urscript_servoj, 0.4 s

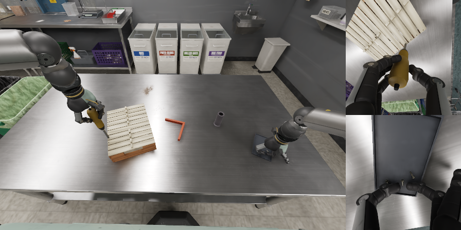R joints 93 65 -127 88 -55 3 -143, 470 -488 4, 0 1 -100, -24 -97 -1, 10, tips 0 -15 129, 23 102 129, 0 13 130, -23 102 129. L joints 133 54 -135 114 -73 10 118, 507 353 253, 13 8 -99, -90 43 -8, 30, tips 0 19 143, 23 -13 144, 0 -29 146, -23 -14 145. Torso joints 732. Base. Camera 132 0 697, 66 1 -75, 2 -100 0
servoj([1.6148, 1.1383, -2.2202, 1.5307, -0.9600, 0.0452, -2.4999]) # right
rq_move(234) # right
set_thumb([0.000, -0.015, 0.129]) # right
set_index([0.023, 0.102, 0.129]) # right
set_middle([0.000, 0.013, 0.130]) # right
set_ring([-0.023, 0.102, 0.129]) # right
servoj([2.3253, 0.9360, -2.3497, 1.9852, -1.2667, 0.1806, 2.0655]) # left
rq_move(195) # left
set_thumb([0.000, 0.019, 0.143]) # left
set_index([0.023, -0.013, 0.144]) # left
set_middle([0.000, -0.029, 0.146]) # left
set_ring([-0.023, -0.014, 0.145]) # left
set_torso([0.732])
set_base([0.000, 0.000, 0.0000])

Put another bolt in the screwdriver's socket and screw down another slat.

servoj([1.6103, 1.1352, -2.2200, 1.5274, -0.9560, 0.0449, -2.4990]) # right
rq_move(255) # right
set_thumb([0.000, -0.010, 0.129]) # right
set_index([0.023, 0.102, 0.130]) # right
set_middle([0.000, 0.007, 0.130]) # right
servoj([2.3198, 0.9366, -2.3534, 1.9857, -1.2637, 0.1747, 2.0656]) # left
rq_move(225) # left
set_thumb([0.000, -0.007, 0.131]) # left
set_index([0.023, -0.008, 0.142]) # left
set_middle([0.000, 0.004, 0.133]) # left
set_ring([-0.023, -0.007, 0.142]) # left
set_base([0.000, 0.000, -0.0002])
